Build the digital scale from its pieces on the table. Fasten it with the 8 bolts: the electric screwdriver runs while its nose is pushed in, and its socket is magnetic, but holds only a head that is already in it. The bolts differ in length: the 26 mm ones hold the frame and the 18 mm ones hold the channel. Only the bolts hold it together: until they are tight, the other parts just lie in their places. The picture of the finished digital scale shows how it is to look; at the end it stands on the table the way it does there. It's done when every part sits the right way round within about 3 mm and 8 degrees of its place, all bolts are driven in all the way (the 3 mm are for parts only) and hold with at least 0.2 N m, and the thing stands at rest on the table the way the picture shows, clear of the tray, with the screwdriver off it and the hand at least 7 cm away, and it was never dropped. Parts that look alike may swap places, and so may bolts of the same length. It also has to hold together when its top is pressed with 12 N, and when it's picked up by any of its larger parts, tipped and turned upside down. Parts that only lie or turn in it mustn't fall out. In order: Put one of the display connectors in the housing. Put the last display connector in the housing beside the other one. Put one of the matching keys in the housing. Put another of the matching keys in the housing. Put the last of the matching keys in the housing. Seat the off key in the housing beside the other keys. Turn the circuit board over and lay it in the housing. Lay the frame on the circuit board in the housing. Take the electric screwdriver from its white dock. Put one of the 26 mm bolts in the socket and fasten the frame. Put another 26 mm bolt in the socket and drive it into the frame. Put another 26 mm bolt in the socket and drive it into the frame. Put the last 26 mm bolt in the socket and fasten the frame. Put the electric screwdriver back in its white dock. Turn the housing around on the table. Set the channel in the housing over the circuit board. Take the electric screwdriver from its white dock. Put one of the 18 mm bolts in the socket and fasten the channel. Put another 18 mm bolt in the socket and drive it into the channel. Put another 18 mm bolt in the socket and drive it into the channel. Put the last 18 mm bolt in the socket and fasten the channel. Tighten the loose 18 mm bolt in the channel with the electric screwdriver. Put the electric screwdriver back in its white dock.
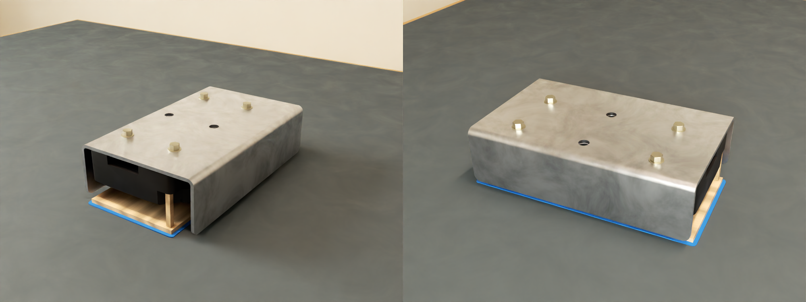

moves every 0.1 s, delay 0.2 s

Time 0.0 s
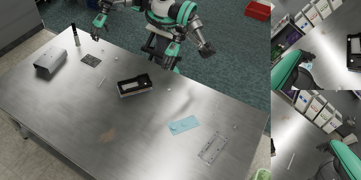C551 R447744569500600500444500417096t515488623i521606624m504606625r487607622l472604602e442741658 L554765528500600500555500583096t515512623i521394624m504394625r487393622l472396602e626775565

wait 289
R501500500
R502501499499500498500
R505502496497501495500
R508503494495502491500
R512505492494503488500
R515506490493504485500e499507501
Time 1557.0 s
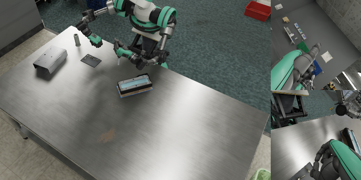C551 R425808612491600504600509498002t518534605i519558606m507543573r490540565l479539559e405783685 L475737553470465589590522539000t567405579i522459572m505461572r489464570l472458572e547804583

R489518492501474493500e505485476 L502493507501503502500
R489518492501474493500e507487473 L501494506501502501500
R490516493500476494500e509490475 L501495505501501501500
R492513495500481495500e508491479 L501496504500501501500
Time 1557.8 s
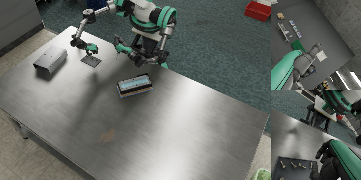C551 R418820607506600505582492556005t517532607i518561608m507543574r490540566l479539560e410773668 L476733557476461589591524535000t567405579i522459572m505461572r489464570l472458572e547805583

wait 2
R500498501 L501497502
R500491502499500501500e501491503 L502490503499500500500e493492505
R500482501e505480502 L502481503e488481510
R501477501e509473500 L501476504499500501500e489472512
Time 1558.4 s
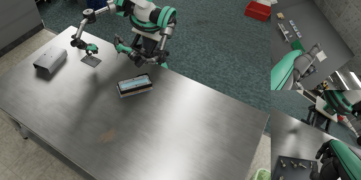C551 R418820607506600505582493556005t517532607i518561608m507543574r490540566l479539560e410772668 L476732557476461589591524535000t567405579i522459572m505461572r489464570l472458572e546804584

R502483502e509477498 L500483502e491474511
R500493500 L499493499e492484508
R499501499 L498501497500500499500
R500503499501500499500 L498502497
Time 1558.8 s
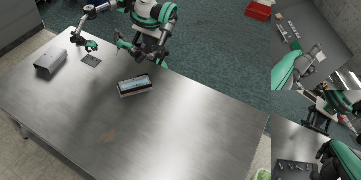C551 R418811607505600504582494556005t517532607i518561608m507543574r490540566l479539560e413763668 L477724558476461589590525535000t567405579i522459572m505461572r489464570l472458572e541794589

hold
hold
hold
hold
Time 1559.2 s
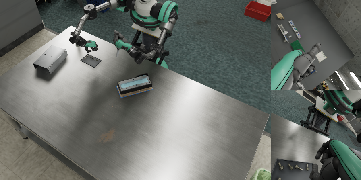C551 R418812606506600505582492556005t517532607i518561608m507543574r490540566l479539560e414763667 L476725557476461589591524535000t567405579i522459572m505461572r489464570l472458572e541794588

L500499501500500500500
R499502500 L500502500
R500508501e500497500 L500508501e504503501
R501516501 L500515501e510506500
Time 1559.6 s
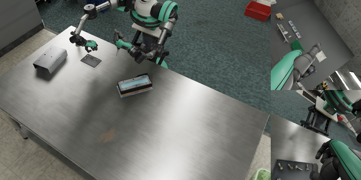C551 R418812607506600504582493556005t517532607i518561608m507543574r490540566l479539560e414763667 L476725557476461589591524535000t567405579i522459572m505461572r489464570l472458572e541795589

R501521500 L500520501e513509500
R501524500 L500522500e513509500
R500519500 L500518501
R500511501 L500511501e506503501
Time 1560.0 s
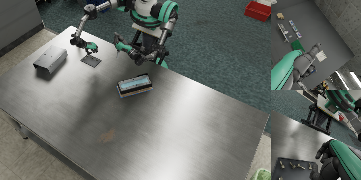C551 R418820607506600505582492556005t517532607i518561608m507543574r490540566l479539560e414765667 L476733557476461589591524535000t567405579i522459572m505461572r489464570l472458572e546798589

hold
R500500501 L501500501
L501499501
hold
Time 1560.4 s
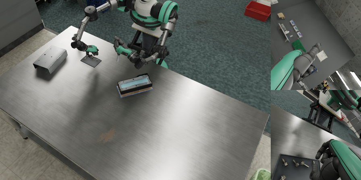C551 R418824607506600505582493556005t517532607i518561608m507543574r490540566l479539560e415767666 L476737557476461589590524535000t567405579i522459572m505461572r489464570l472458572e548799589

R501499500
hold
hold
hold
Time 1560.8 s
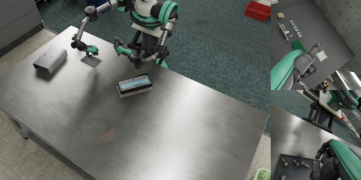C551 R418824607506600505582493556005t517532607i518561608m507543574r490540566l479539560e415767666 L476737557476461589591524535000t567405579i522459572m505461572r489464570l472458572e548799589

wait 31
R500500501
R499506502499499500500
R497513503499498501500
R496518503500498501500
R497520503500498500500
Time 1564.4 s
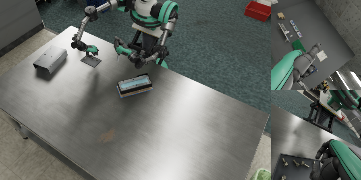C551 R417826607506600504582493557005t517532607i518561608m507543574r490540566l479539560e415768667 L476737557476461589591524535000t567405579i522459572m505461572r489464570l472458572e548799589

R499518502e502504498
R500514502500499500500
R500507501
hold
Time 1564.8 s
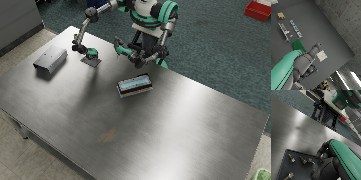C551 R416835608506600504580493559005t517532607i518561608m507543574r490540566l479539560e416770666 L476737557476461589591524535000t567405579i522459572m505461572r489464570l472458572e548799589

hold
hold
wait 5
R500501501
R499502501
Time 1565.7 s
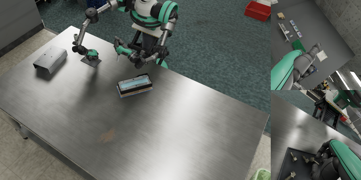C551 R416836608505600504580493559005t517532607i518561608m507543574r490540566l479539560e416771665 L476737557476461589591524535000t567405579i522459572m505461572r489464570l472458572e548799589

R499502501
R500502501
R501503501
R500503500
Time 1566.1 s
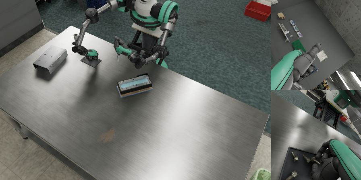C551 R416837609505600504580493559005t517532607i518561608m507543574r490540566l479539560e416771665 L476737557476461589591524535000t567405579i522459572m505461572r489464570l472458572e548799589

R500499500t501500500
hold
hold
hold
